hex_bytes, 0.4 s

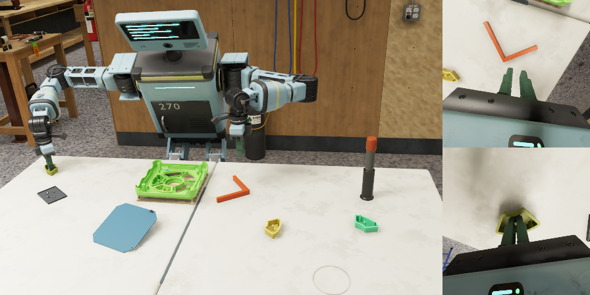R -805 847 1701, 0 100 0, 57 0 -82, 5. L 25 710 1467, 1 100 0, 21 -1 98, 16. Base. Camera 868, -3 42 91, 100 7 0

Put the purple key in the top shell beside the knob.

80A81A6D580180081CFF0800800800800800800DAA800800800
